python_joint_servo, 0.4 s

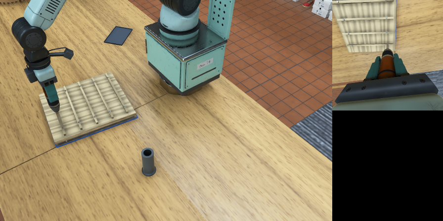R joints -4 42 -2 92 2 46 1, 530 -5 208, 1 0 -100, -1 100 0, 35. Camera 645 818 912, -39 -57 -73, -82 57 -1
arm.servo_j([-0.078, 0.725, -0.043, 1.614, 0.032, 0.795, 0.015])
arm.gripper.move(0.035)

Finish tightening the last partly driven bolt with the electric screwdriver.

arm.servo_j([-0.078, 0.731, -0.042, 1.616, 0.032, 0.787, 0.014])
arm.gripper.move(0.000)
